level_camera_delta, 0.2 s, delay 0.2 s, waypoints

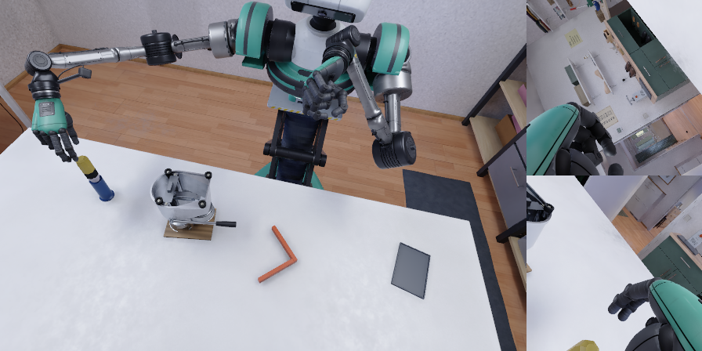R -494 611 532, 4 99 -15, 30 -16 -94, 62, tips 15 8 124, 24 86 126, 7 85 125, -10 40 66, -21 39 59. L 165 392 452, 29 19 -94, 96 -3 29, 2, tips 17 -35 107, 18 -59 108, 7 -44 74, -10 -40 66, -21 -39 60. Base. Camera 851, 4 80 60, 100 -5 0

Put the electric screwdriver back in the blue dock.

R501498500500500499501t500500500i500500499m500500500r500500500l500500500 L499500500500499501499t500500500i500501500m500500500r500500500l500500500 B500500500
